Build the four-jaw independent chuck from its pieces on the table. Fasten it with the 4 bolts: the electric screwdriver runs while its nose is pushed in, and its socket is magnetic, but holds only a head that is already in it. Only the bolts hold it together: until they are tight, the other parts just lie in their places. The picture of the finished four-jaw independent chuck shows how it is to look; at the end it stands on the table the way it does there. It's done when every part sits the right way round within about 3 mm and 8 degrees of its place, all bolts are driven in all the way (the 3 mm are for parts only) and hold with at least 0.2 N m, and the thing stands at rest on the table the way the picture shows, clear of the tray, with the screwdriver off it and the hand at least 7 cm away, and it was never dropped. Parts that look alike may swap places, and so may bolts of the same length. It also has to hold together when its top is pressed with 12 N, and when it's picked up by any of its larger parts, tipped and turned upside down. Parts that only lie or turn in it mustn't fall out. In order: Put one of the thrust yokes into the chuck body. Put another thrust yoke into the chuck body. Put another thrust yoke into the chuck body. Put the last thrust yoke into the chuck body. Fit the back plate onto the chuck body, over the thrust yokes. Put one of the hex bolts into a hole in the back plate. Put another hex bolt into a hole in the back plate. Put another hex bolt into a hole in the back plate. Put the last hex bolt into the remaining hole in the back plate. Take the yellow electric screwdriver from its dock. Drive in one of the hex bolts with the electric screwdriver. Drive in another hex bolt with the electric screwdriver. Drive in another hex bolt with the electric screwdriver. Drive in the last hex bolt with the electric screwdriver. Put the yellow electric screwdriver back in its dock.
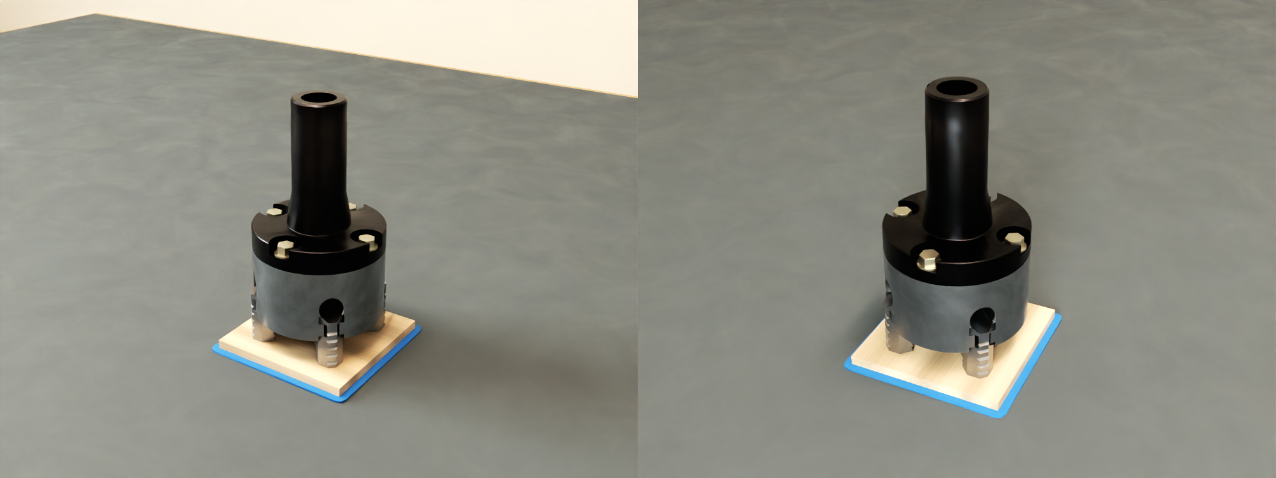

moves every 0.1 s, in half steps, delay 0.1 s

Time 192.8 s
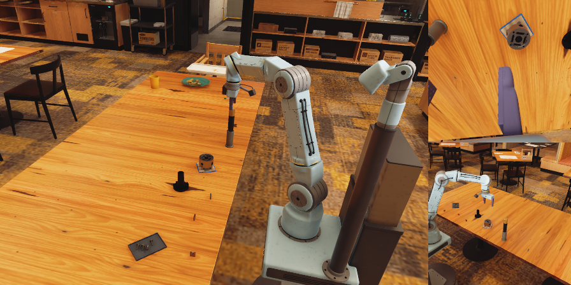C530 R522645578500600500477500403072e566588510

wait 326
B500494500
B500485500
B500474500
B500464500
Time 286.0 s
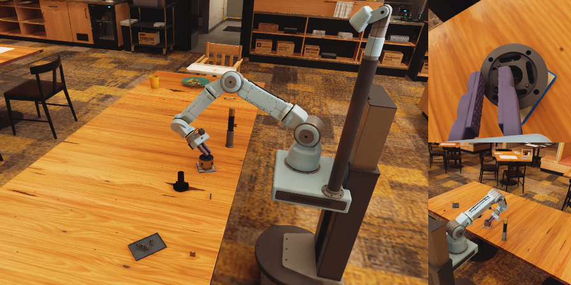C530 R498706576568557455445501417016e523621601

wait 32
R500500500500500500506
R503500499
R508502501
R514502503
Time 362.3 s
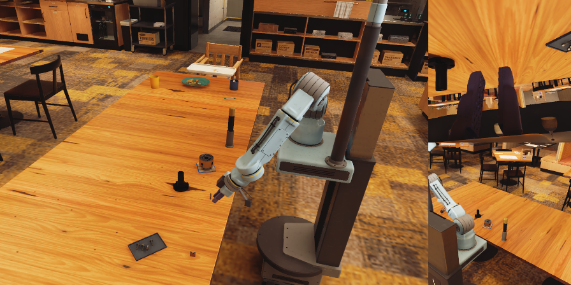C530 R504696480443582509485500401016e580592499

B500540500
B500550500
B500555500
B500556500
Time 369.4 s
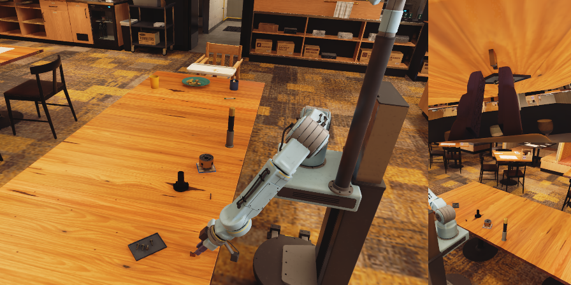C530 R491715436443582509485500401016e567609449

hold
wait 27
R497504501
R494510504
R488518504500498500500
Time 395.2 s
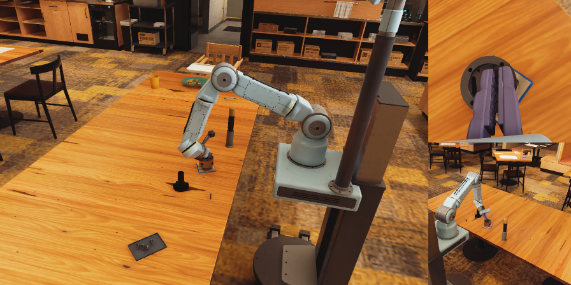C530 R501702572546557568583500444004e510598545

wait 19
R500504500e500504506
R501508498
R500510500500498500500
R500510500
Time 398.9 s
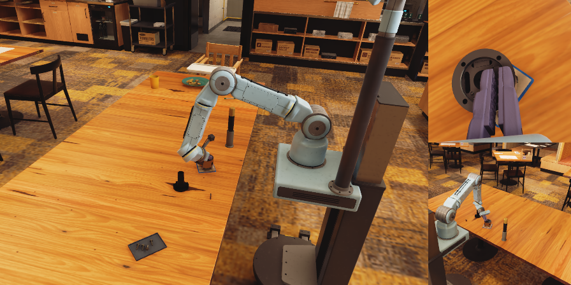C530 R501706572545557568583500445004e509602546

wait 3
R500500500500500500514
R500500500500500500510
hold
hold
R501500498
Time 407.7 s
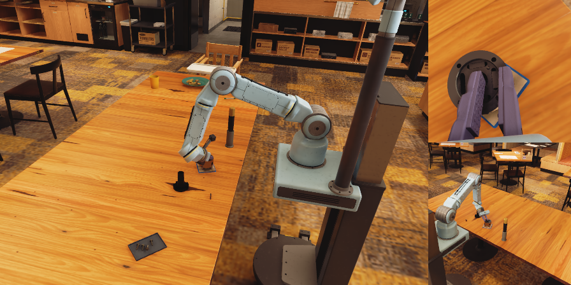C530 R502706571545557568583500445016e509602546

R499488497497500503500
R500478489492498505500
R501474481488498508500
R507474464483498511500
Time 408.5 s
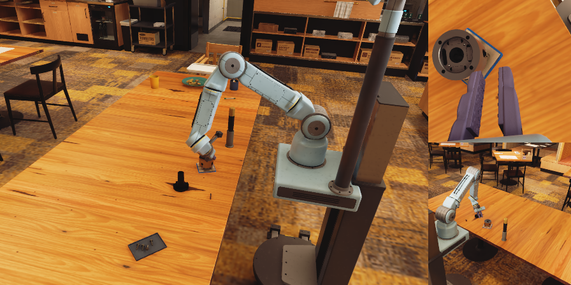C530 R506698556534577555585500448016e516587548

R531504405470496517500
R531504405468496518500
R533502404468498518500
R533502404468498518500
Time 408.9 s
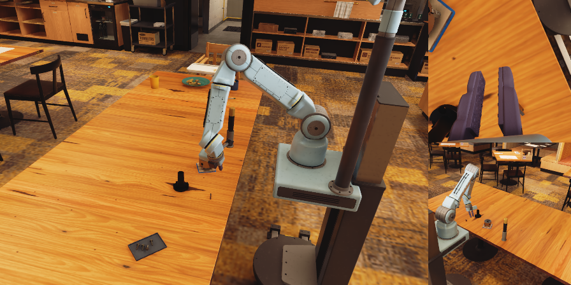C530 R513699536521591537587500450016e520580548

R532506401468496518500
R529506409471496515500
R526504424476498513500e504494478
R521504444481498510500
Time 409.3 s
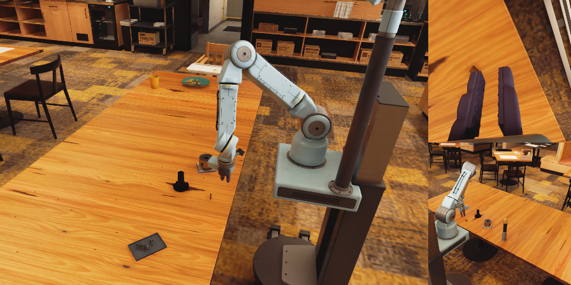C530 R519700515508598516588500452016e523577542

R514502462487498506500
R506500479492500504500
hold
hold
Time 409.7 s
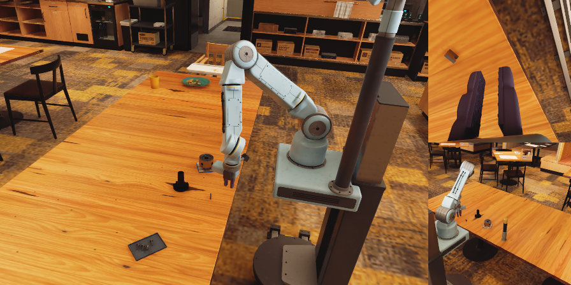C530 R522700508504600508588501453016e524576539

hold
hold
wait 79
B500504500
B500513500
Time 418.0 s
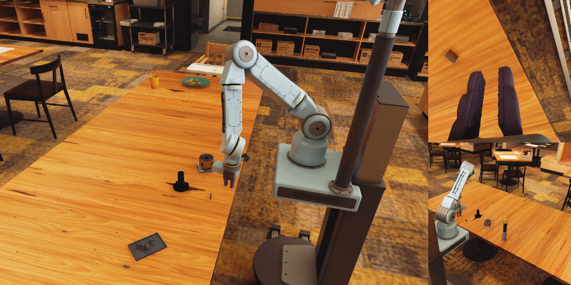C530 R522700508504600508588500453016e524576539

B500524500
B501536500
B501546500
B500553499
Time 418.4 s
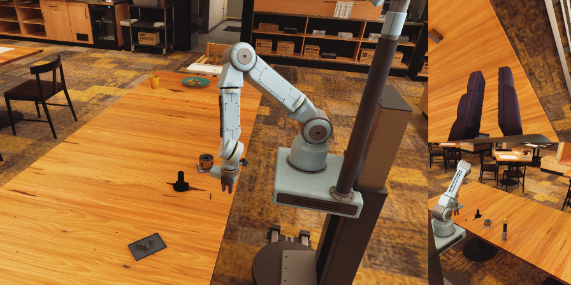C530 R519700497504600508588500453016e521576530

R503500499 B500558499
B500562500
B500563500
B500560499
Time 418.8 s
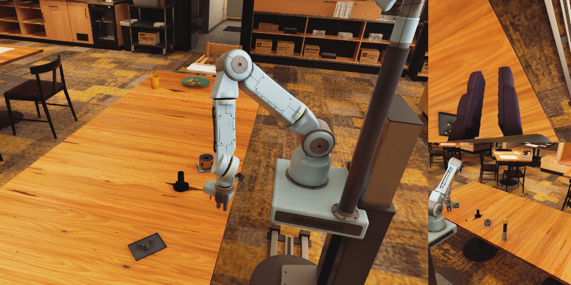C530 R513700471504600508588500453016e516576505

B500556499
B500550500
B500543500
B500534500
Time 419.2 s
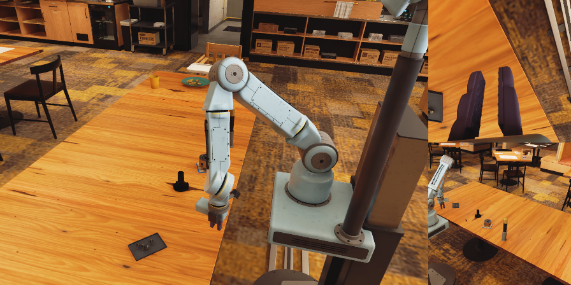C530 R508700447504600508588501453016e510576481

B500523500
B500511500
hold
hold
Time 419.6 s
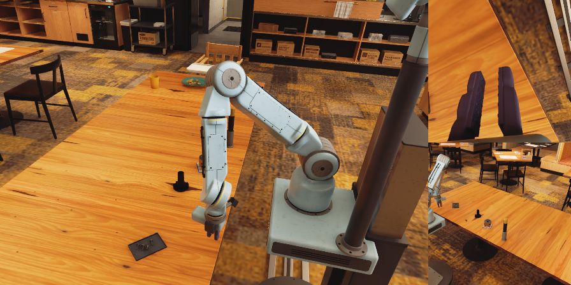C530 R506700439504600508588501453016e507576470

hold
hold
hold
hold
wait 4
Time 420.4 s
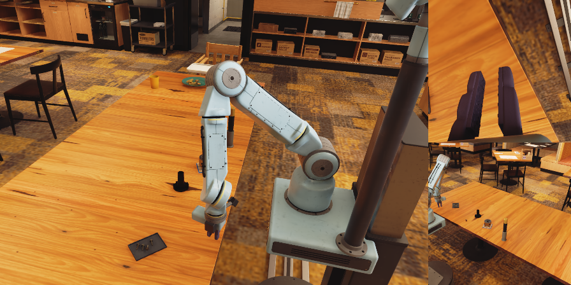C530 R506700439504600508588500453016e507576470

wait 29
R499500508
R499502519497498501500
R498504540492494504500
R495508560489490507500
R497508565487490506500
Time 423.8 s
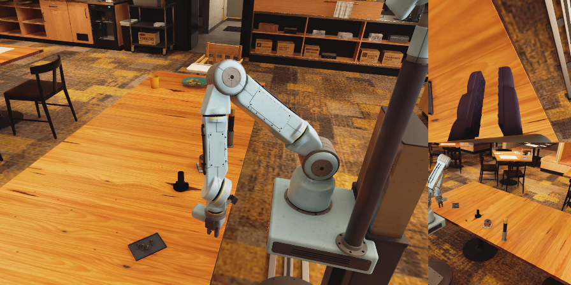C530 R505701444503600506589500454016e508575473

R501504556488492504500
R501502554490494505500
R499504555490494505500
R498504570488490504500
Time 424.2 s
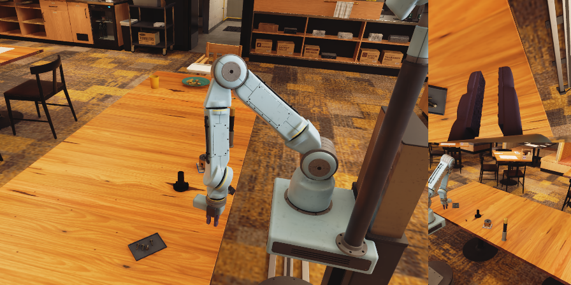C530 R505702457498600497592500460016e510574485

R497506590485486507500
R497508606480486508500
R498510610478486507500
R498510604481486506500
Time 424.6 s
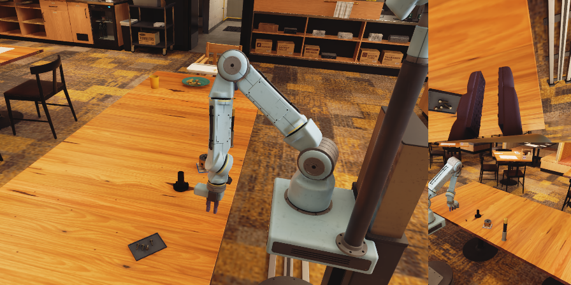C530 R504704476495599485595500469016e517575507

R498510604481486506500
R496510603479486505500e523514549
R495512607479486505500
R496514603480486503500
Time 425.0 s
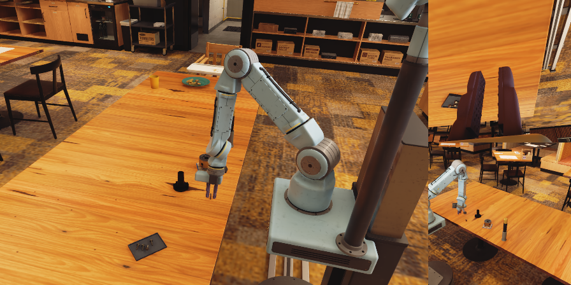C530 R504706499493595469598500480016e523577520

R498514593480484503500
R499518572480486501500
R500526551480486501500
R500530523482488502500e504550542
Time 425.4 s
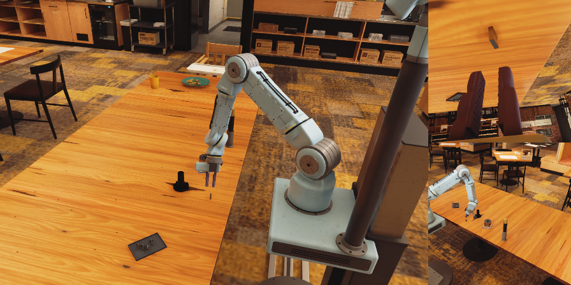C530 R503709519496589454600500491016e525586531

R502530505485490501500
R501524496489494500500
R498516495494496500500
R499508497
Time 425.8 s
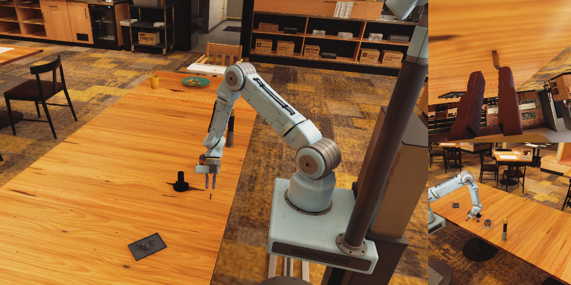C530 R503715522499583444600500499016e525595538

hold
hold
hold
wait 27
R501504498
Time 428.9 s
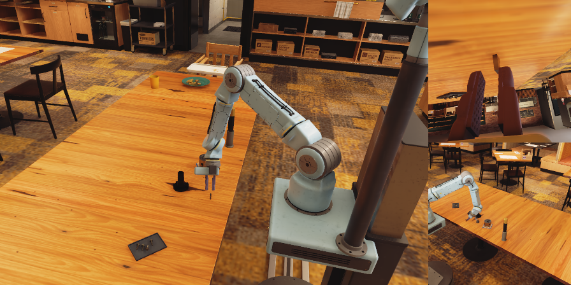C530 R503716522500582443600500500016e524597538

R500508496
R500514489
R500520487
R500518487
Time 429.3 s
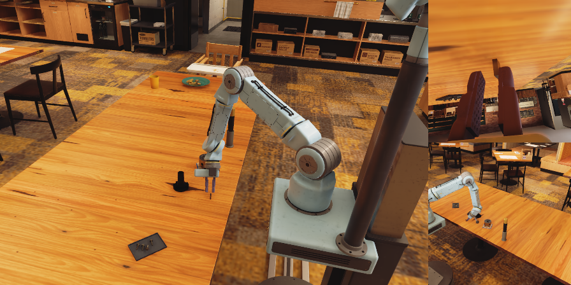C530 R503719520500582443600500500016e524598538

R499514491
R498508493
hold
R498500499
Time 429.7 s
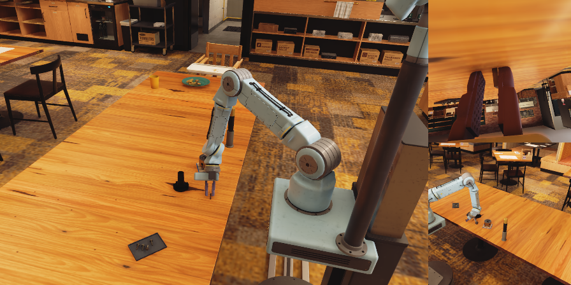C530 R503721518500582443600500500016e522600538

R497500501500500500484
hold
hold
hold
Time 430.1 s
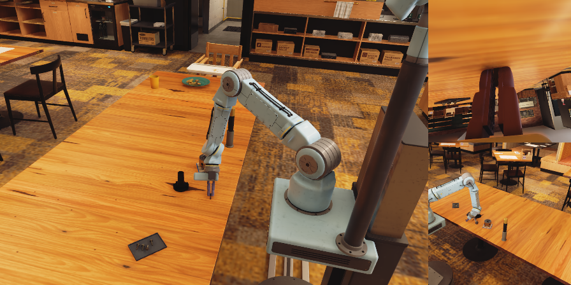C530 R503721519500582443600500500005e522601538

hold
hold
hold
hold
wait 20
